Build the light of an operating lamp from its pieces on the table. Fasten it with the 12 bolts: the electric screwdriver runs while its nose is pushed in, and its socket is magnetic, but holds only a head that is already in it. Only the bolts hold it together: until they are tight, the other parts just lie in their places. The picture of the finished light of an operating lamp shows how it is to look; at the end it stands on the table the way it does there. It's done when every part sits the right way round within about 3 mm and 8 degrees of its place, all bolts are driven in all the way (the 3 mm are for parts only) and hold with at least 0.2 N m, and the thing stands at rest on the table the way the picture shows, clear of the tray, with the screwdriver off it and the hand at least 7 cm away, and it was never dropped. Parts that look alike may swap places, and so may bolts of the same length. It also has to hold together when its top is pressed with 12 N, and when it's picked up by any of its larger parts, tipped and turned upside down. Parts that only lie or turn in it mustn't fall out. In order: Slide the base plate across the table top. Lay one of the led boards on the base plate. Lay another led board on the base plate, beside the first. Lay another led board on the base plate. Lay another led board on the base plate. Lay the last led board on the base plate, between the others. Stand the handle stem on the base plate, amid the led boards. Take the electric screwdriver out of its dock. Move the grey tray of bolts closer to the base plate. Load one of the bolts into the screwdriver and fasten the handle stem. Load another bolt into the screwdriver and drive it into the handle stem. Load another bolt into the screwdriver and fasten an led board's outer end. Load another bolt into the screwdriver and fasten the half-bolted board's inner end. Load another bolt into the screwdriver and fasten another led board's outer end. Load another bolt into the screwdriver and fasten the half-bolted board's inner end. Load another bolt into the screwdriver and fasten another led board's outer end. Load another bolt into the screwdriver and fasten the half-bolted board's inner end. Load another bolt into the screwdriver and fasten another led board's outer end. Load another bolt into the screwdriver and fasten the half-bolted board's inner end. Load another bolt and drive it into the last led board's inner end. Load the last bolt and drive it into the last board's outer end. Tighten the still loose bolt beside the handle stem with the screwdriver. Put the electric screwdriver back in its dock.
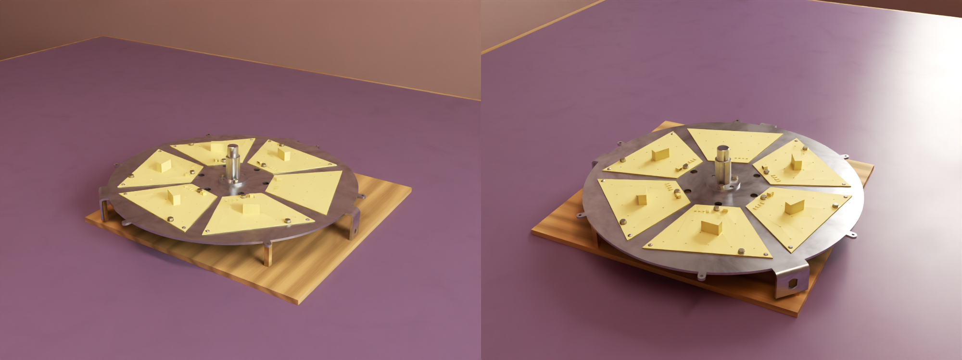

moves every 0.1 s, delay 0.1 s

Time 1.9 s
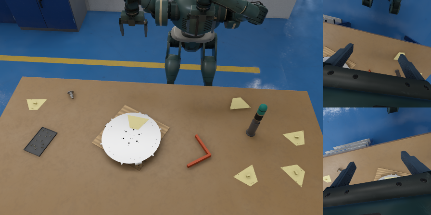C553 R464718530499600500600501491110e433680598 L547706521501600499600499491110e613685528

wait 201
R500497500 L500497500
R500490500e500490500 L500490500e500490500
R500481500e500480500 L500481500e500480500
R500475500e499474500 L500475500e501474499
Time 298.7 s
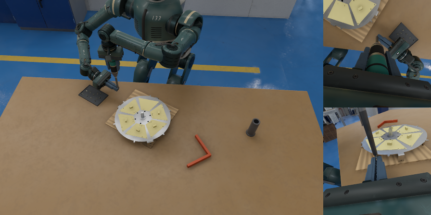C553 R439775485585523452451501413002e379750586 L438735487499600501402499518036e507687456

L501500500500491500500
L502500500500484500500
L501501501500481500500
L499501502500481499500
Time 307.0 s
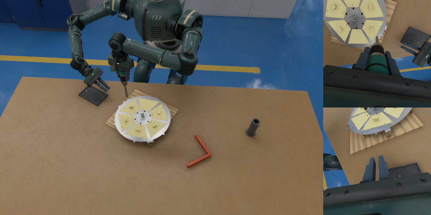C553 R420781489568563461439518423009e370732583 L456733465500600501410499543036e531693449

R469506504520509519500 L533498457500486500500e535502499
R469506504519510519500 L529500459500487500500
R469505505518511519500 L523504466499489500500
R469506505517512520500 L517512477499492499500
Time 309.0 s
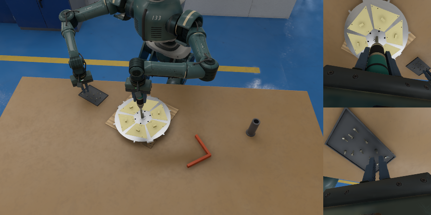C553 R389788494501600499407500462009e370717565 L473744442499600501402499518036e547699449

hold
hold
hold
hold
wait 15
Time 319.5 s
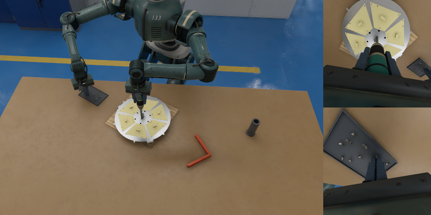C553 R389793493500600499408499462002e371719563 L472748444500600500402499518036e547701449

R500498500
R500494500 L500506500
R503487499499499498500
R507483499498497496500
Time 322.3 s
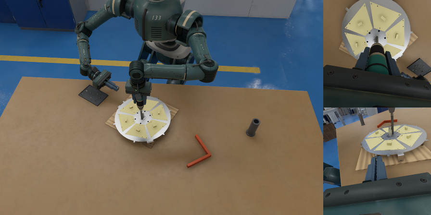C553 R439775485585523452450501413002e379750586 L472749444500600501402499518036e547701449

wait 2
L500497501
L500476501
L501461501
L501465501
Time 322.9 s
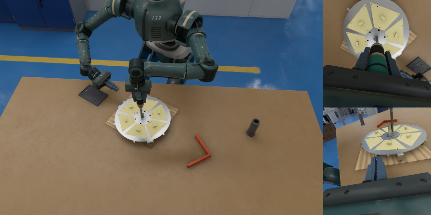C553 R438775485585523452450501413002e379750586 L472740444499600501402499518036e547698449

L499482502
L495488506
L490486513
L484489523
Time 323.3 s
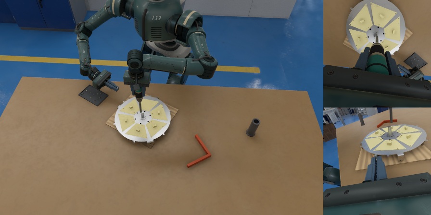C553 R439775485585523452450501413002e379750586 L470733447499600501402499518036e544695449

L478494531
L473496535
L471495538
L471495540
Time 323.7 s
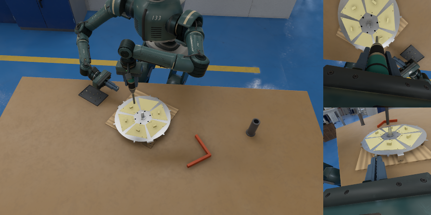C553 R438775485585523452450501413002e379750586 L460731461500600501402500518036e532693449

L471495541
L470496540e464490508
L471497538
L476500532
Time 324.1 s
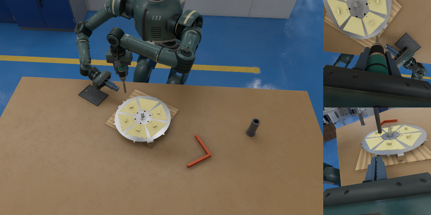C553 R438775485585523452450501413002e379750586 L447730478500600501402500518036e517689452

L483503523
L491505513
L497505506
hold
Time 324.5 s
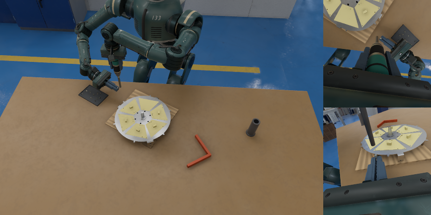C553 R438775485585523452450501413002e379750586 L442732485499600501402499518036e511689454

hold
hold
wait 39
L497500501
L491503503
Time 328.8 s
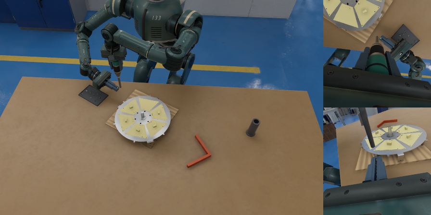C553 R439775485585523452450501413002e379750586 L442733485499600501402499518036e511689454

L488506505
L490505505
L495502503
R500499500 L498500501
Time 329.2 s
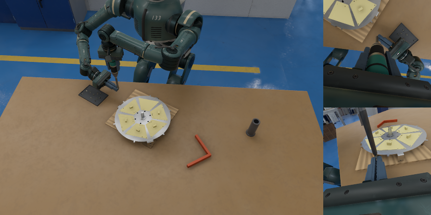C553 R438775485585523452450501413002e379750586 L438735487500600501402499518036e507690456

hold
L500499500
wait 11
L500500500500499500500
L501501500500493500500
L502501501500486500500
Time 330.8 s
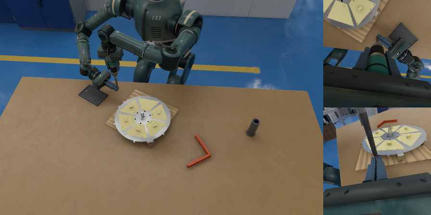C553 R438775485585523452450501413002e379750586 L438735487499600501401499516036e507690456

L501500501500482500500
L499500502500480499500
R500499500 L498500501500480499500
L499500500500481500500
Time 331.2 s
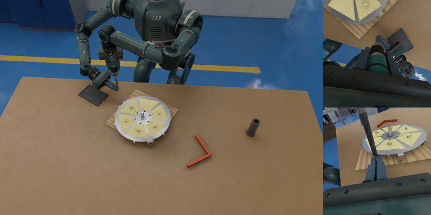C553 R438775485585524452451501413002e379750586 L438735487500600500401500489036e506689456

L500499499501481501500
L501499498500480501500
L501499500500480501500
L501500501500481500500
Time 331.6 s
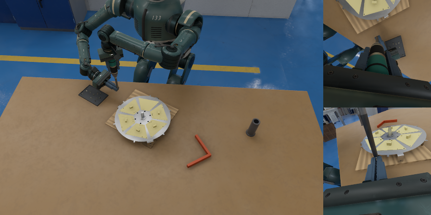C553 R438775485585523452450501413002e379750586 L437735486499600501408499461036e507688456

L501500501500494500500
L499500501500509500500
L499499500500518500500
L499499500500520500500
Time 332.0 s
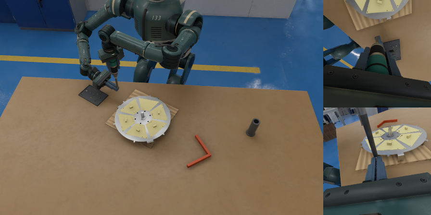C553 R439775485585523452450501413002e379750586 L437736486499600501409499459036e507689456

L500500500500520500500
L500500500500520500500
L500499500500520500500
L500499500500520500500
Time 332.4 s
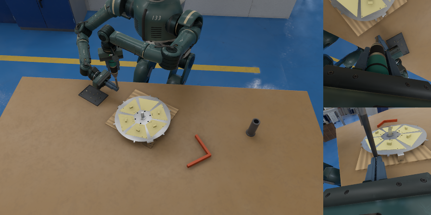C553 R439775485585523452450501413001e379750586 L438736487499600501401500488036e507690456

L500500500500520500500
L500500500500519500500
L500500500500519500500
L500500500500520500500
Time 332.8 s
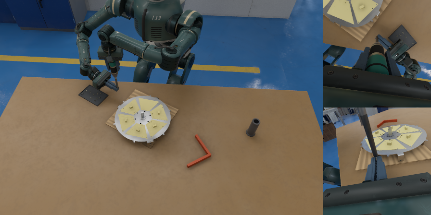C553 R438775485585524452450501413001e379750586 L438736487500600501401499517036e507691456

L500500500500520500500
L500499500500519500500
L500499501500519500500
L500500501500520500500
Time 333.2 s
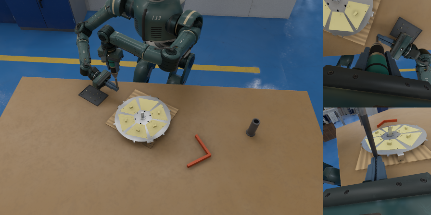C553 R439775485585523452450501413002e379750586 L438736487500600501411499545036e506692456

L500500501500520500500
L500500500500519500500
L500500500500510500500
L500500500500499500500
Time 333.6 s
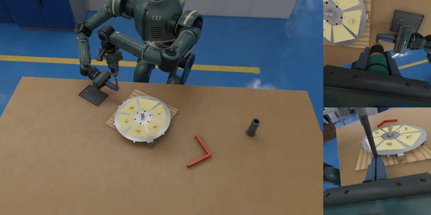C553 R438775485585524452450501413001e379750586 L439736487500600501427499568036e506693456

L500500500500495500500
hold
hold
hold
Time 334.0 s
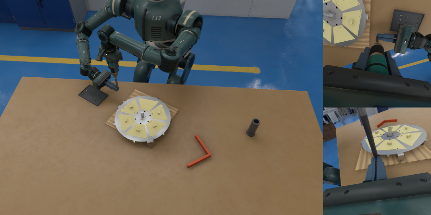C553 R438775485585524452450501413001e379750586 L438736487500600501424499565036e506693456

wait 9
R500500500500500500509
R501501501
hold
R501502501
R500502500
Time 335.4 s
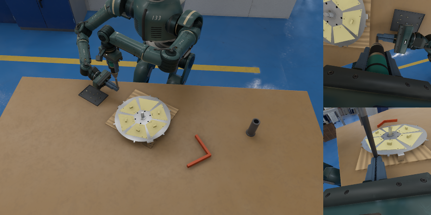C553 R439775485585523452450501413001e379750586 L439736487500600501424499565036e506693456

R500503500 L500498500
R500503500
R500504501
R500502500500500500509
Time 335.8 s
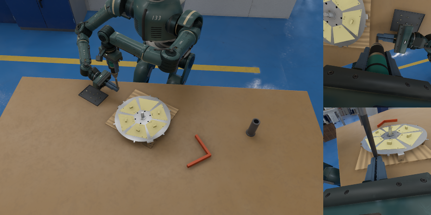C553 R439776485585523452451501413002e379750586 L439736487500600501424499565036e506693456

hold
R500500500
hold
hold
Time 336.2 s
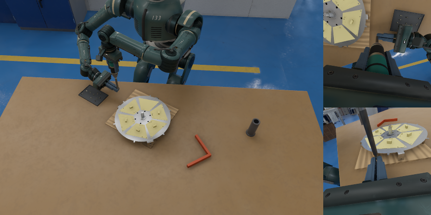C553 R439777485585523452451501413002e379751586 L439736487500600501424499565036e506693456

hold
hold
hold
hold
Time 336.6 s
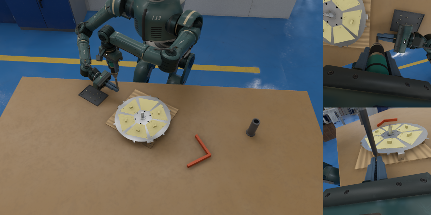C553 R439777485585523452451501413002e379751586 L439736487500600501424499565036e506693456

hold
R500501500
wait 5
R500500500500500500490
R500498500 L500497500
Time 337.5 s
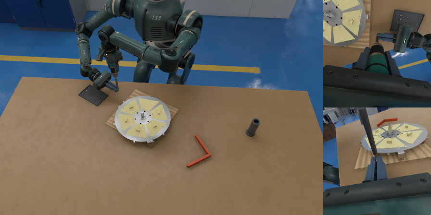C553 R439777485585523452451501413002e379751586 L439736487500600501424499565036e506693456

R500494500 L500495500
R500494500 L500494500
hold
R500499501
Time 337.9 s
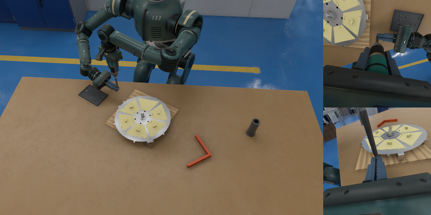C553 R439775485585523452451501413002e379750586 L439735487500600501424499565036e506692456

hold
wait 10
L500499501
L500500501500502500500
L500501502500509500500
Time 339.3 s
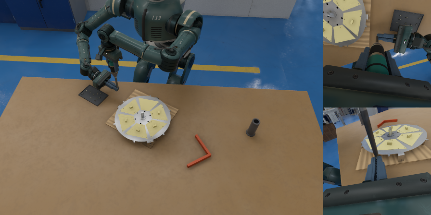C553 R439775485585523452451501413002e379750586 L439735487500600501424499565036e506692456

L499501501500516500500
L499500500500519500500
L500500499500520500500
L501500499500520500500
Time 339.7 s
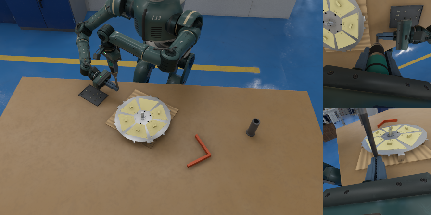C553 R439775485585523452451501413002e379750586 L439736487500600501441499581036e505693456

L502500500500520500500
L501500502500519500500
L500500502500519500500
L499500501500520500500
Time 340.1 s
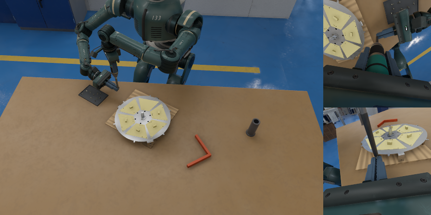C553 R439775485585524452451501413002e379750586 L439736487500600501467499594036e506694456

L499500500500516500500
L500500499500501500500
L500500499500487500500
L501500500500481500500
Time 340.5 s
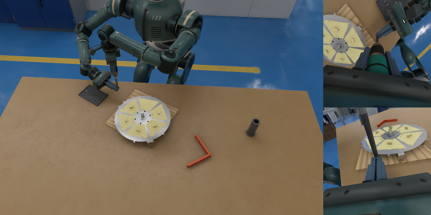C553 R439775485585524452450501413001e379750586 L439736487501600501478499598036e505694456

L501500500500480500500
L501499500500480500500
L500500500500480500500
L500500500500481500500
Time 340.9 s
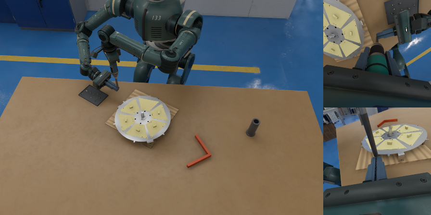C553 R439775485585524452451501413001e379750586 L439736487500600501451499587036e506694456

L500499500500481500500
L500499500500480500500
L500500500500480500500
R500500500 L500500500500481500500
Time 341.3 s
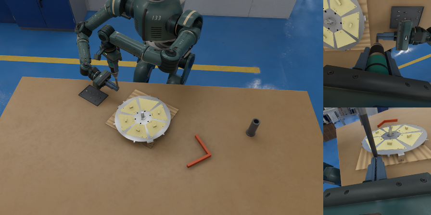C553 R439775485585524452451501413001e379750586 L439736487500600501427499569036e506693456

L500499500500481500500
L500498500500480500500
L500499500500480500500
L500500500500481500500
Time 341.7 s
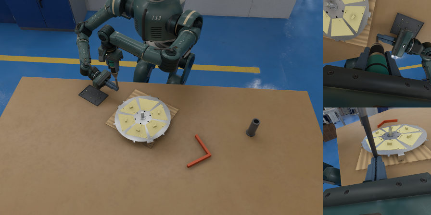C553 R439775485585523452451501413001e379750586 L438736487500600501411499545036e506692456

L501500500500481500500
L501500500500481500500
L500500500500483500500
L500500500500493500500
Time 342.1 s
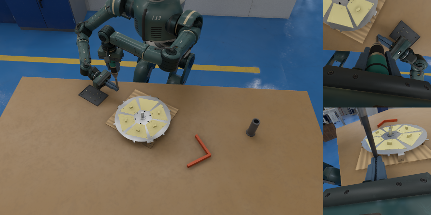C553 R439775485585524452451501413001e379750586 L438736487499600501402499518036e507691456

L500500500500502500500
L500500500500504500500
L500500500500502500500
hold
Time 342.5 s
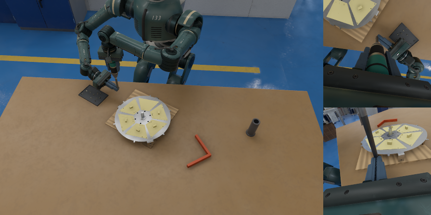C553 R439775485585524452450501413001e379750586 L438736487500600501402500517036e506692456

hold
Le500505499
hold
hold
